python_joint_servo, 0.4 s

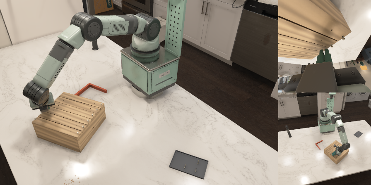R joints -8 67 1 64 -33 71 -48, 573 -56 127, -19 -54 -82, 96 -29 -3, 6. Camera 762 914 913, -48 -62 -62, -79 61 0
arm.servo_j([-0.145, 1.163, 0.017, 1.109, -0.583, 1.248, -0.834])
arm.gripper.move(0.006)

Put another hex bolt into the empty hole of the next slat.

arm.servo_j([-0.146, 1.173, 0.017, 1.105, -0.584, 1.244, -0.831])
arm.gripper.move(0.000)
